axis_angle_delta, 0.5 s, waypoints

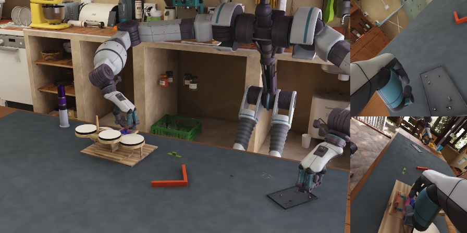R 635 -439 843, 0 -1 -100, 22 97 -1, 12, tips 24 35 133, 26 81 136, 9 55 93. L 781 362 830, 0 0 -100, -91 42 0, 0, tips 24 -44 134, 27 -72 136, 9 -54 93. Base. Camera 2017 472 1547, -84 -41 -37, -44 90 0

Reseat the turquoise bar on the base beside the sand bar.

right position: -0.1 0.1 -1.5; rotation: 0.86 -0.18 -0.47 0.4; thumb: 0.0 0.1 0.0; index: 0.0 0.0 0.0; middle: 0.0 0.0 -0.1
left position: 0.0 0.0 0.0; thumb: 0.0 0.0 0.0; middle: 0.0 0.0 0.0
base: 0.0 0.0 0.0
